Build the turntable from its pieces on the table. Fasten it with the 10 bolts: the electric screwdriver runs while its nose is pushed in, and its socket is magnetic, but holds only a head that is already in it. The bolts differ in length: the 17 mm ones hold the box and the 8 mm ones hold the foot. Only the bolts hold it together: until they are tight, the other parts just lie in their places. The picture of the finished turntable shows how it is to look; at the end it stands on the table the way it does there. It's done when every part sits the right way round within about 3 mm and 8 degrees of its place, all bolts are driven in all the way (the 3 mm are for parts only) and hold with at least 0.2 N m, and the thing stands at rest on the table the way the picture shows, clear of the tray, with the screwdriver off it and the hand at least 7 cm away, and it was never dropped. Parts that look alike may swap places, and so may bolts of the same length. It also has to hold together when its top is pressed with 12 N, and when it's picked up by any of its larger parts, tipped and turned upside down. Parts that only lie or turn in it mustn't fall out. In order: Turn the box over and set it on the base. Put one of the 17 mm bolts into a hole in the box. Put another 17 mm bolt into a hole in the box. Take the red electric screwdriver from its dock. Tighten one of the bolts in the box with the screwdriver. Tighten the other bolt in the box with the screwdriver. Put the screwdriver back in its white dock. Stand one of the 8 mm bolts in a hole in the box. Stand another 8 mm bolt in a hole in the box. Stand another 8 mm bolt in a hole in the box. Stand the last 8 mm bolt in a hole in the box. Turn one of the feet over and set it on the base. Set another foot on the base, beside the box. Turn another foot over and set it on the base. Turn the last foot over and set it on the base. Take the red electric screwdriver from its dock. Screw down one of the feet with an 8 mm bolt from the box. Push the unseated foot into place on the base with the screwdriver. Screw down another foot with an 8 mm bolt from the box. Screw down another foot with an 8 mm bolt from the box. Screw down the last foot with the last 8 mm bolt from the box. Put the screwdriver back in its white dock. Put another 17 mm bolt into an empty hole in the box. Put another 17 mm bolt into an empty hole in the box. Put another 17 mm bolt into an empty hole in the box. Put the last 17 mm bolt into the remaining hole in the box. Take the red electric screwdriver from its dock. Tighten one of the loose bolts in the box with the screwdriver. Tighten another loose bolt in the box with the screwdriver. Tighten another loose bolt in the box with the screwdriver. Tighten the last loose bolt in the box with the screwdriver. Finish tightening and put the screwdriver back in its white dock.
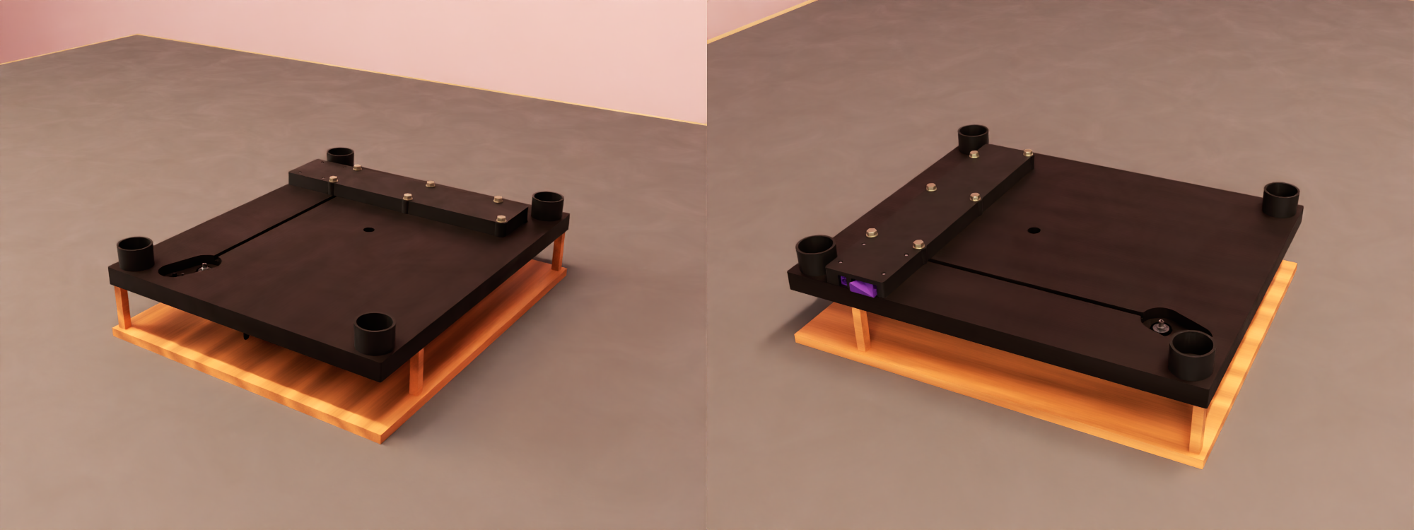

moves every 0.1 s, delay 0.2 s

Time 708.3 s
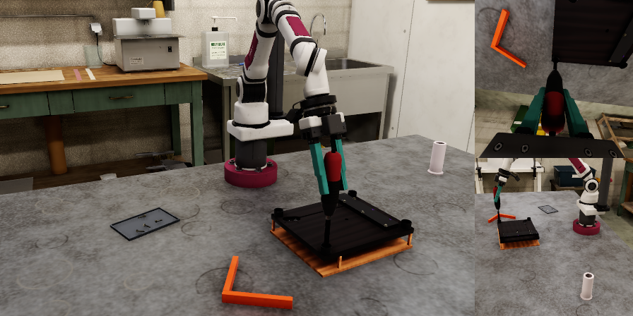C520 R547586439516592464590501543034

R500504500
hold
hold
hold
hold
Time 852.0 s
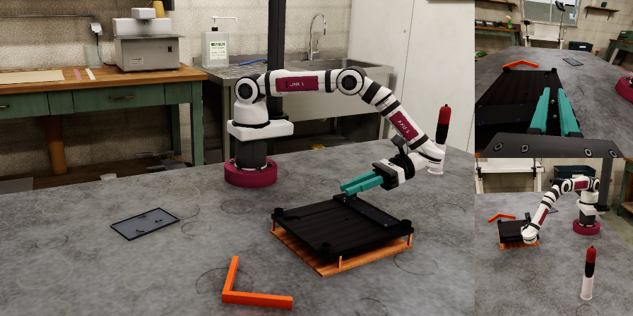C520 R568613496409528471470501595016

R484502489500526484500
R482503489498528483500
R482503489497528484500
R482503489496528485500
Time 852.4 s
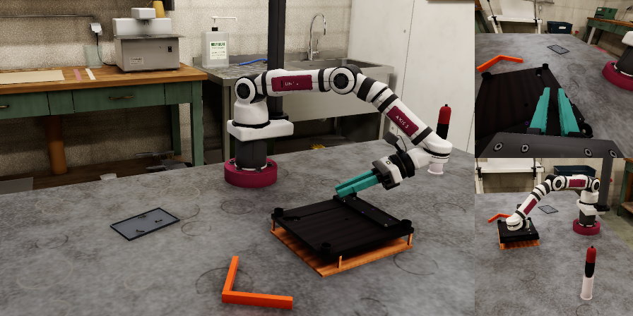C520 R562613492411546501502502600016

R481503489494529485500
R481503490493529486500
R481503491492529488505
R480503491490529490500
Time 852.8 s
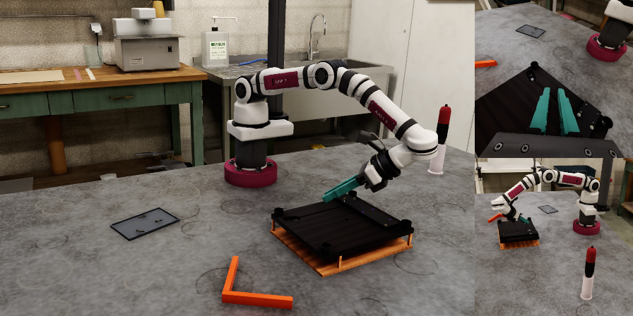C520 R554614487433567532545502589016

R480502491489529491500
R480502491489529492500
R480502491489530493500
R479503492488530495500
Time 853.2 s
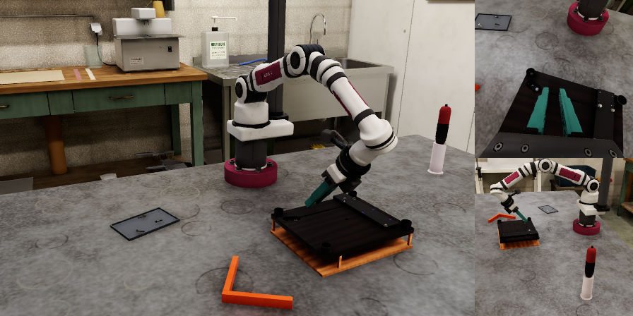C520 R545615482463581545580503560021

R478503493488530497500
R478502494488530499503
R477502494489530500500
R477502495489530501500
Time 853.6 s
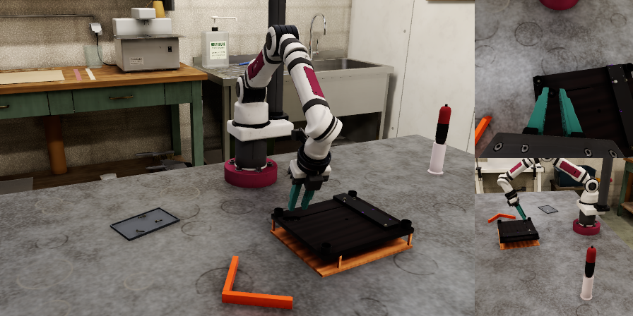C520 R534616478491591540598502517021

R477502495490531502500
R476502496491531504500
R476502497491531505500
R476502497492531505500
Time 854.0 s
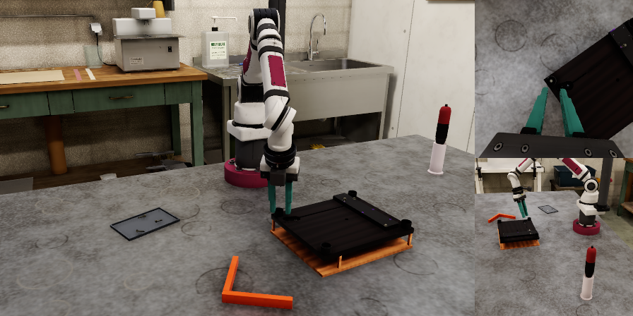C520 R523617476506597525595502470024

R475503497493531506500
R476503499495531507500
R476503500496532507500
R475503500497532507500
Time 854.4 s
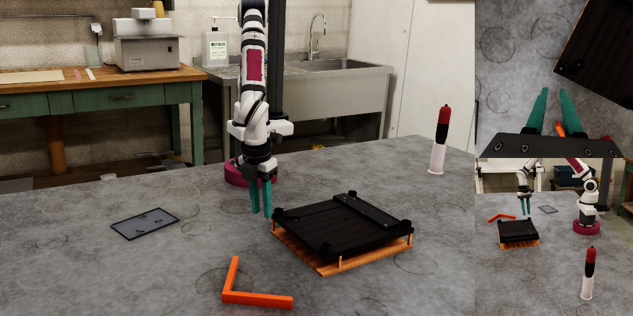C520 R512617475507599510571502429024

R475503500497532507504
R475503501498532507500
R475503503499532506500
R475503503500532506500
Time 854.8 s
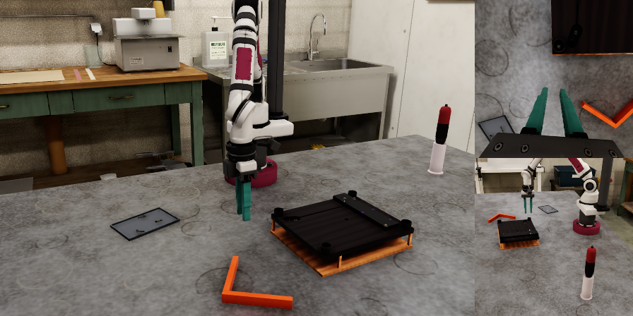C520 R501619476500600503528502404024

R475503504501532506500
R475503505501532505500
R475502505501533505500
R476502506502533504500
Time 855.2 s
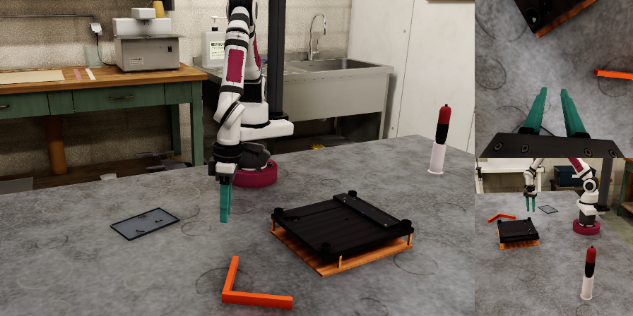C520 R490620478494600504480503402028

R476503507502532504503
R475503507502532503500
R476503507503533502500
R477503508503533502500
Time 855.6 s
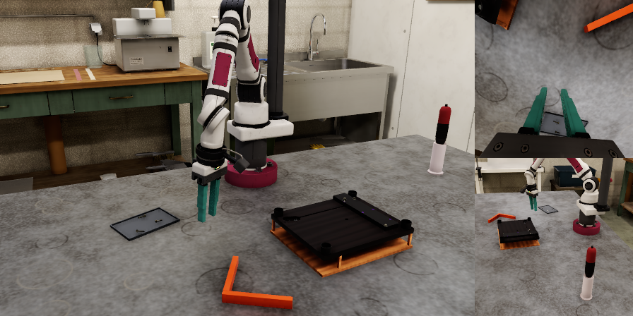C520 R479621482492599510435502424028

R477503510502532502495
R477503511502532502500
R477503510502532501500
R477503511501532501500
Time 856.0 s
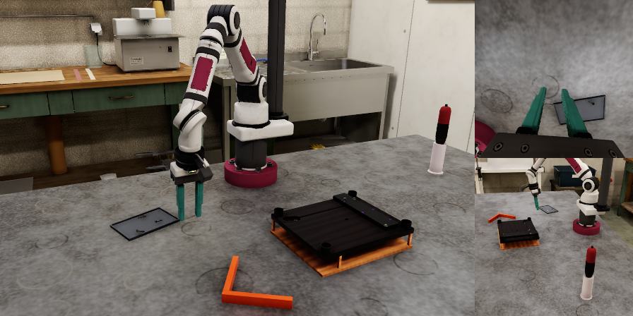C520 R470622486497598517406503465031

R477503512501532501500
R478504513501533501500
R478504513501533501500
R479503513500531500500
